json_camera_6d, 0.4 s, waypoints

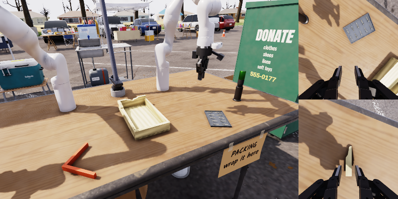R -560 240 515, 29 93 20, -66 35 -67, 33. L 273 -131 851, 3 90 43, -56 37 -74, 31. Camera 460, -4 -90 -43
{"right": {"position": [-0.560, 0.240, 0.515], "rotation": [0.693, -0.061, -0.718, -0.659, 0.350, -0.666], "gripper": 0.033}, "left": {"position": [0.273, -0.131, 0.851], "rotation": [0.826, 0.223, -0.518, -0.563, 0.373, -0.737], "gripper": 0.031}}

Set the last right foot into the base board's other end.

{"right": {"position": [-0.562, 0.252, 0.522], "rotation": [0.689, -0.066, -0.722, -0.662, 0.346, -0.664], "gripper": 0.033}, "left": {"position": [0.273, -0.131, 0.851], "rotation": [0.826, 0.223, -0.518, -0.563, 0.373, -0.737], "gripper": 0.031}}
